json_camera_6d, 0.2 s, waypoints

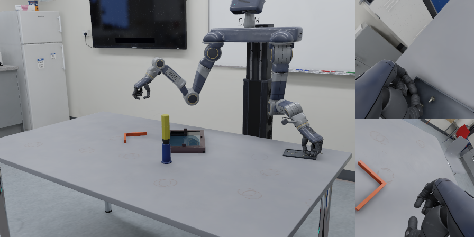R -211 -108 2147, 3 97 24, -95 10 -30, 8, tips 17 30 107, 18 63 108, 7 43 74, -10 40 66, -21 39 60. L 621 178 1701, 6 98 18, -57 -12 81, 0, tips 18 -37 106, 19 -52 107, 6 -43 69, -10 -41 61, -21 -40 55. Base. Camera 602, -2 -97 -24
{"right": {"position": [-0.211, -0.108, 2.147], "rotation": [0.317, 0.224, -0.921, -0.948, 0.102, -0.302], "gripper": 0.008, "thumb": [0.017, 0.030, 0.107], "index": [0.018, 0.063, 0.108], "middle": [0.007, 0.043, 0.074], "ring": [-0.010, 0.040, 0.066], "little": [-0.021, 0.039, 0.060]}, "left": {"position": [0.621, 0.178, 1.701], "rotation": [-0.818, 0.151, -0.555, -0.573, -0.120, 0.811], "gripper": 0.000, "thumb": [0.018, -0.037, 0.106], "index": [0.019, -0.052, 0.107], "middle": [0.006, -0.043, 0.069], "ring": [-0.010, -0.041, 0.061], "little": [-0.021, -0.040, 0.055]}, "base": [0.000, 0.000, 0.000]}

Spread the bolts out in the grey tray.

{"right": {"position": [-0.211, -0.108, 2.147], "rotation": [0.317, 0.225, -0.921, -0.948, 0.102, -0.302], "gripper": 0.008, "thumb": [0.017, 0.030, 0.107], "index": [0.018, 0.063, 0.108], "middle": [0.007, 0.043, 0.074], "ring": [-0.010, 0.040, 0.066], "little": [-0.021, 0.039, 0.060]}, "left": {"position": [0.619, 0.179, 1.704], "rotation": [-0.792, 0.168, -0.587, -0.607, -0.115, 0.786], "gripper": 0.000, "thumb": [0.017, -0.039, 0.105], "index": [0.019, -0.051, 0.106], "middle": [0.006, -0.043, 0.069], "ring": [-0.010, -0.041, 0.061], "little": [-0.021, -0.040, 0.055]}, "base": [0.000, 0.000, 0.000]}
